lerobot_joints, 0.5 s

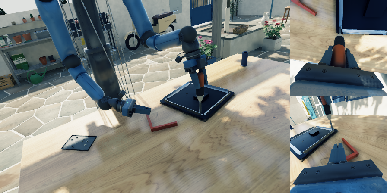R joints -16 -2 64 107 -35 59, 492 29 836, 62 75 -25, 77 -64 1, 2. L joints 4 21 85 0 -88 0, 626 252 951, 31 3 -95, -7 100 1, 39. Torso joints 776. Base. Camera 1183 -272 1342, -80 35 -49, 47 87 -16
{"right_j1.pos": -15.8, "right_j2.pos": -2.1, "right_j3.pos": 63.5, "right_j4.pos": 107.1, "right_j5.pos": -34.9, "right_j6.pos": 59.4, "right_grip.pos": 3, "left_j1.pos": 3.6, "left_j2.pos": 20.8, "left_j3.pos": 84.7, "left_j4.pos": -0.5, "left_j5.pos": -87.5, "left_j6.pos": 0.2, "left_grip.pos": 42, "t1.pos": 775.6, "forward.pos": 0.0, "left.pos": 0.0, "turn_left.pos": 0.0}

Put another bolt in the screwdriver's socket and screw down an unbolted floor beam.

{"right_j1.pos": -15.8, "right_j2.pos": -2.2, "right_j3.pos": 63.6, "right_j4.pos": 107.0, "right_j5.pos": -34.9, "right_j6.pos": 59.5, "right_grip.pos": 5, "left_j1.pos": 3.7, "left_j2.pos": 21.2, "left_j3.pos": 85.0, "left_j4.pos": -0.4, "left_j5.pos": -88.8, "left_j6.pos": 0.1, "left_grip.pos": 31, "t1.pos": 775.4, "forward.pos": 0.0, "left.pos": 0.1, "turn_left.pos": 0.0}
